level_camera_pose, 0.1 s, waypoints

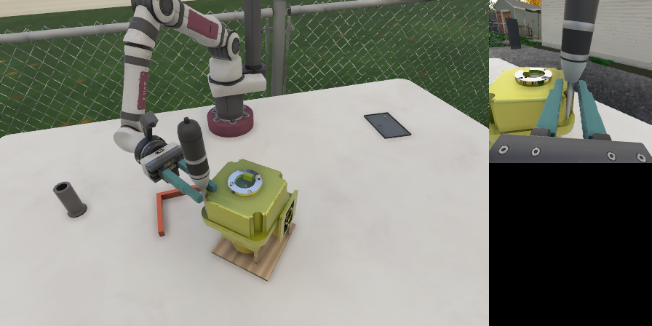R -87 356 339, 74 4 -67, -67 0 -74, 22. Camera 561, -2 65 76, 100 4 0
R478589335574504433433500426022

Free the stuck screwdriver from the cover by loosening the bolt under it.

R478589335550504414413500450022
